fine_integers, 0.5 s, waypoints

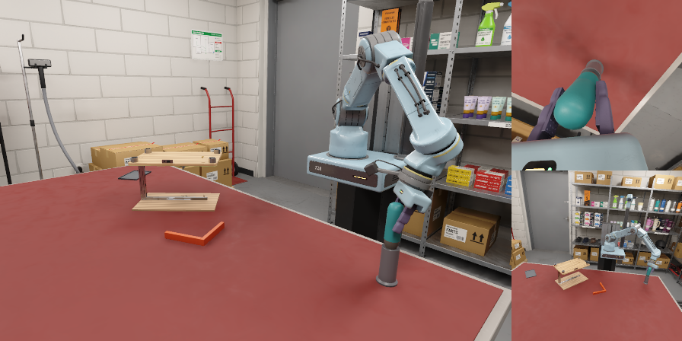R 515 404 152, 22 -27 -94, -77 -63 0, 42. Base. Camera 1225 701 450, -66 -70 -26, -73 68 1
51501,40359,15218,26630,-12618,4785,4231,0,0,0

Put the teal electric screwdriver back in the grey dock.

51172,40013,16011,26633,-12621,4788,4803,0,0,0
